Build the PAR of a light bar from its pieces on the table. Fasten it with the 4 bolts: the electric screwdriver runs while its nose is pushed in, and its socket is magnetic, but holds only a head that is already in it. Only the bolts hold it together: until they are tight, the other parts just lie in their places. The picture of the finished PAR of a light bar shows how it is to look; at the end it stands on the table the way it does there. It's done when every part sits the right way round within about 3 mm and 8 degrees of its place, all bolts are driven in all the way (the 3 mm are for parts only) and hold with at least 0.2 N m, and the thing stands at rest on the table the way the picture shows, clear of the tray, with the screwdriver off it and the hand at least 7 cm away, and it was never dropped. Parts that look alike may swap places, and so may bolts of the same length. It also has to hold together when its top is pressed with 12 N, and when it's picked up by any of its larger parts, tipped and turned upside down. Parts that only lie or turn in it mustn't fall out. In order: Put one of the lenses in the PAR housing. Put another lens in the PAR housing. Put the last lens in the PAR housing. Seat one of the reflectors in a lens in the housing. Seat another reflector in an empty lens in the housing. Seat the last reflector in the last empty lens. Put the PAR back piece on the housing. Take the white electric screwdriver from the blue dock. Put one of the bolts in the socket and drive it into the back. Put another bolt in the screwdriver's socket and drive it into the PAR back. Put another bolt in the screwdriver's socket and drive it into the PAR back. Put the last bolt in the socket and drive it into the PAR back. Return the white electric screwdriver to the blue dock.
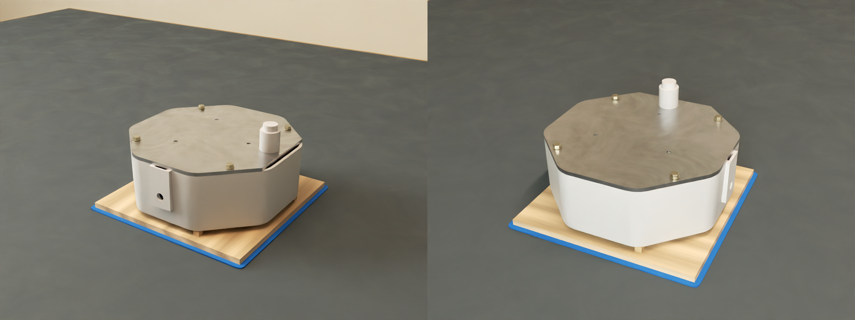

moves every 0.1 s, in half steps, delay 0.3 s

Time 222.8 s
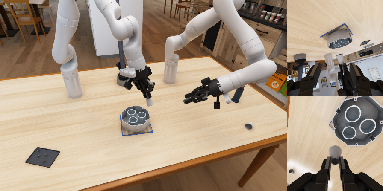C537 R507625413524597495430520569017e436502458 L556624407420559512466473410053e590526451

R488546497503500514500 L580520499461536478500
R494536498500500506500 L582520500463536479500
R496522499 L582516498465538480500
R499512502500500500500 L584516499468540479500
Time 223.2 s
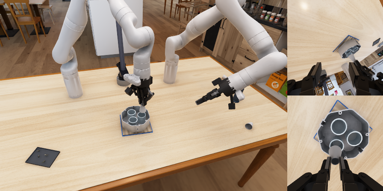C537 R502635413501600498428502569017e451510457 L572627406432572511442455432054e593525454

L582516500470542477500
L581516502472542478500
L579514501472544478500
L580514499475544477500
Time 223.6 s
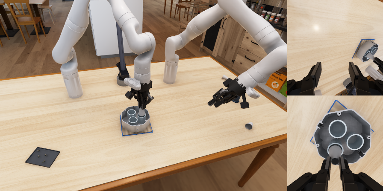C537 R501639413500600498428501569017e455513456 L590631406446584508420452464054e596524457

L580514499476546478500
L580516499479546477500
L581516497481546477500
L579514495484548476500
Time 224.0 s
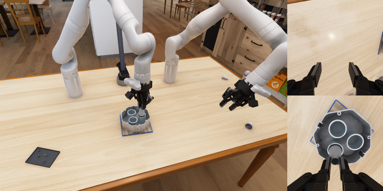C537 R501639413500600498428501569017e455513456 L606634406462592506407462500054e599523460

L583512496485548477500
L582512498488548476500
L580514499490548477500e503500503
L568520497492544477500
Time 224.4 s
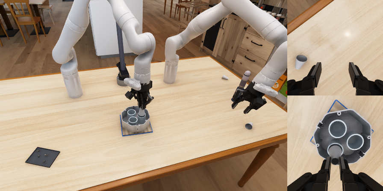C537 R501639413500600498428501569017e455513456 L623637405479598503409479537054e601523462

L558528501495536481500
L540536503496524488500
L523542501498514493500
L512540498500506496500
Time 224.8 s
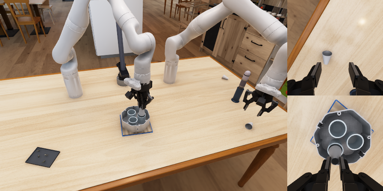C537 R501639413500600498428501569017e455513456 L639640405495600501424496565054e603524463

L501530496
L501516498
hold
hold
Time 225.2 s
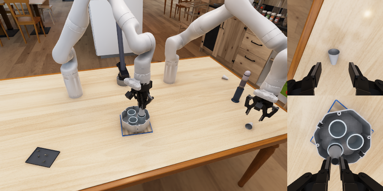C537 R501639413500600498428501569017e455513456 L644648405500600500431500572054e606527461

hold
hold
hold
hold
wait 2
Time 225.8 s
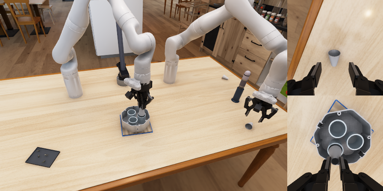C537 R501639413499600498428501569017e455513456 L644650404500600500431500572054e606528461

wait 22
R498502499 L500504500
R499508497 L502510501
R499520497 L502522501500502500500
R498534499 L501532498
R499540502 L499538497500502500500
R500536500 L498538499
R502528501 L500534500498502499500
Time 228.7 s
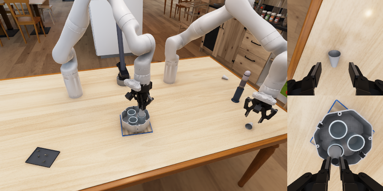C537 R501641413500600498428501569017e456513455 L644652405500600500431500573054e607529460

R500524500 L500532500
R502516501 L500528500500502500500
R500508500 L501520498
R500504500 L501510498
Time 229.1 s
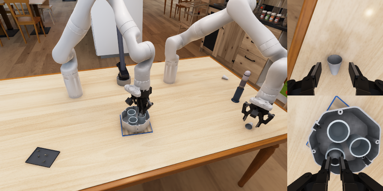C537 R501648413499600498428501569017e459516454 L644659404500600500432501573054e609532458

hold
hold
L502500501500500500470
hold
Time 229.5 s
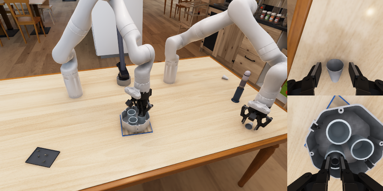C537 R501651413500600498428501569017e460517453 L644664404500600500433500574054e610535457

hold
hold
hold
hold
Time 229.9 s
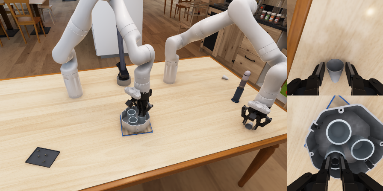C537 R501651413499600498428501569017e460517453 L644664404500600500433501574034e610535457

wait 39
R500500500500500500514
R500500500500500500510
hold
hold
hold
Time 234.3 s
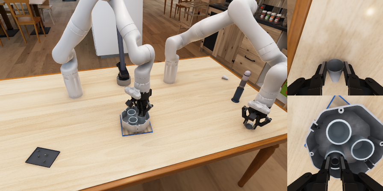C537 R501651413499600498428501569017e460517453 L644664404500600500433500574033e610535457

R499496502 L500494500
R499490502 L497486501
R499478502 L494470500499498502500
R500472500 L486460499501492503500
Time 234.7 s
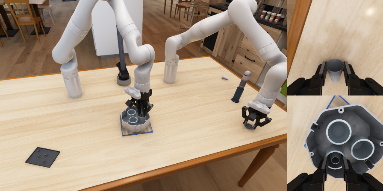C537 R501651413500600498428501569027e460517453 L644664404500600500433500574033e610535457

R502464501499502497500 L466456499503482508500
R504460501500504496500 L442460501503470514500
R504456500501506492500 L424468502505460519500
R505456498499508491505 L416470501508454523500
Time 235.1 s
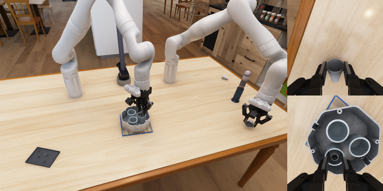C537 R501647413500600498428501569027e458516454 L643659404500600500431500572033e608532458

R505458498499512487500 L410474499512452524500
R508458501498514482500 L411476502514450525500
R508460497499514480500 L411478503516450524500
R510460497499514480500 L409478503518450524500
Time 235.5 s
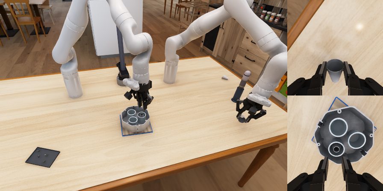C537 R502639413505600498431505572029e452511456 L628651404487599502415488551033e604528459

R509460499501516481500 L409478503521452523500
R510460502502516479500 L412478504523452524500
R509462499502516477500 L412478504524454522500
R511464500502516477500 L413478502525456523500
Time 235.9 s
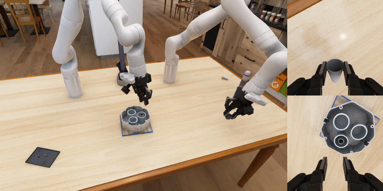C537 R504630413517598496440514578032e443505458 L609646405470595505406469516033e600526458

R509464499502516479500 L412476504528456522500
R511466500502514479500 L414474505530456523500
R511466500502514477500 L415474503532458521500
R511466500504514478500 L414476500534460522500
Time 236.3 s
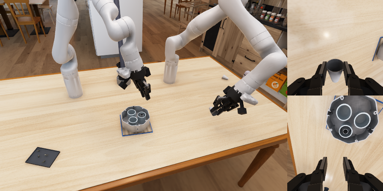C537 R506622413532595494452521585032e433500459 L591642406453588507413456479033e597525456

R511470500504512480500 L412478500535462520500
R514474501505510483500 L410476499537462521500
R513480499504510484500 L407476502539464520500
R515482500503508486500 L405478506539466520500
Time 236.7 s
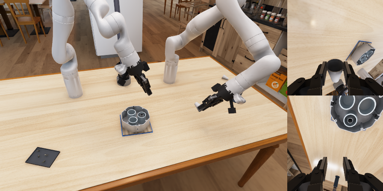C537 R509615413545589492465526590032e425497460 L573637407438578510432453444033e593525454

R514490497503508488500 L406480508541468521500
R517492496503506488500 L412480506542468519500e476508480
R514500497504504491500 L417482504542472519500
R516506498503504493500 L419482503542476519500
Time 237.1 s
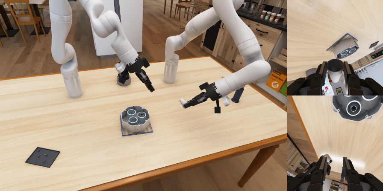C537 R512611413554584491475527593032e421496460 L554632407425565512456465417033e589526451

R516510498 L437486503533482513500
R514512497501502496500 L454488501522488509500
R512514496 L477492498511492504500
R508514497
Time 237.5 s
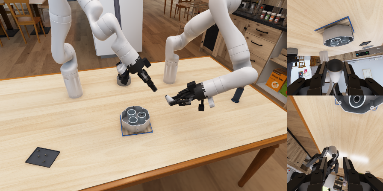C537 R515610412559580490480526594032e421496458 L536628408415551513478489403033e584528447

R508508501
R507506498 L502500501
hold
hold
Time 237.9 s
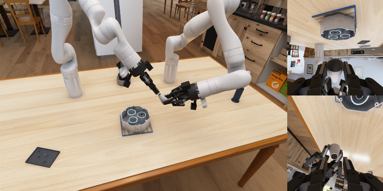C537 R518613412560579490481526595032e423498456 L529626409412546514484499401033e582528445

hold
hold
hold
hold
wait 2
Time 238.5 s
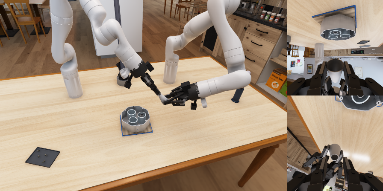C537 R518614411560579490481526595032e424498455 L530626409412546513484499401033e583528446

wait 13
R502502501
R503504499
R507508498
R510508497
R512508498
R510508497
R508506497
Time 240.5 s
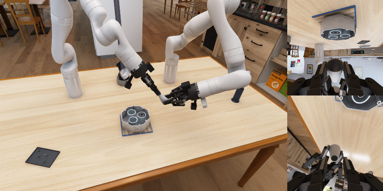C537 R519615411560579490481526595032e425498454 L530626409412546513484499401033e583528446

hold
R503500499
hold
R499500502500500500481
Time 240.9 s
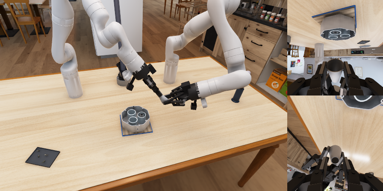C537 R521617411560579490481526595032e427499453 L530626409412546513484499401033e582528446

hold
R500500500
hold
hold
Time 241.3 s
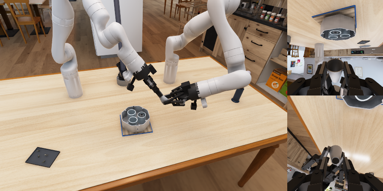C537 R521617411560579490481526595032e428499453 L530626409412546513484499401033e583528446

hold
hold
hold
hold
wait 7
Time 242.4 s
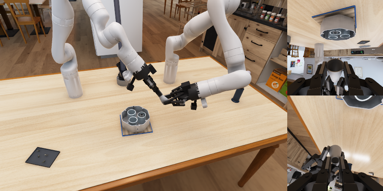C537 R521617411560579490481526595016e428499453 L530626409412546513485499401033e582528446

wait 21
L499500502500500500519
hold
hold
R501498503 L501500498
R499496502
R495490502 L507496498
R488486502 L516492498
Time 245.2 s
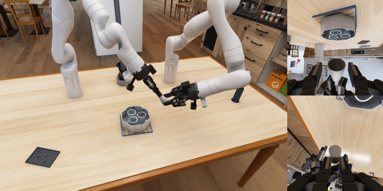C537 R521617410560579490481526595016e428499453 L529626409412546513484499401053e582528446

R476484501500500504500 L530486499
R465488501502500512500e492492531 L542482502498500499500
R458502496503500520500 L549482511495502496500
R454522491505500530500e539508532 L552486521495502491500
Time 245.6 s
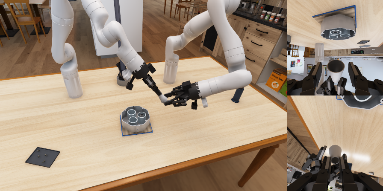C537 R520615411561579490481526595016e426499454 L531625409412546513484499401052e583528446

R449538487506500539500 L554492536494502487500
R445550482506498545500 L561498552491502484500
R439558480506500550500 L567506565489502479505
R436560481505500552500 L569514575486504475500
